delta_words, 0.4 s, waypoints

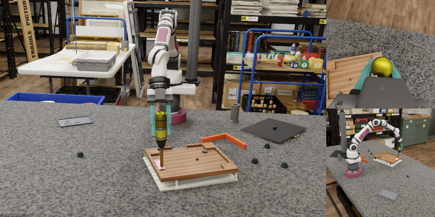R 9 431 1008, 7 89 -46, -100 5 -4, 36. Camera 608, 1 33 94, 100 -4 0

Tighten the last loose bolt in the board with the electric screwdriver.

R down 2 tipaway 0 close 36
